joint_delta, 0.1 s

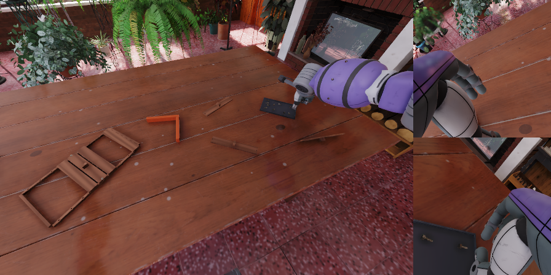R joints 102 68 -93 67 45 -59 90, 537 -612 25, 4 -8 -100, 36 -93 9, 5, tips 17 33 107, 18 61 108, 7 44 74, -10 40 66. L joints 101 37 -27 62 36 -87 16, 686 393 244, -1 -2 -100, -96 -28 1, 58, tips 15 -10 124, 21 -83 125, 4 -83 125, -13 -84 122. Torso joints 364. Base. Head -23 50. Camera 176 -30 479, 59 -25 -77, -39 -92 0

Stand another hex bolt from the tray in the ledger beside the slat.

R498494500493500498504499t500500500i500500500m500500500r500500499 L500500500499500500499501t500500500i500500500m500500500r500500500 B500500500
